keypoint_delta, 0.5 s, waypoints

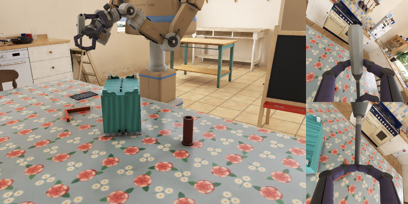R -359 162 1258, -37 62 -69, -89 -45 7, 0, tips 0 -7 130, 0 6 131. L -313 60 1155, -81 31 -49, -54 -72 44, 23, tips 0 20 145, 0 -19 146. Base. Camera 494, 0 33 94, 100 1 0

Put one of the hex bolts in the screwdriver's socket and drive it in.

R500500500506503500494497500t500495500i500505500 L500499500508511493492490506t500475489i500540477
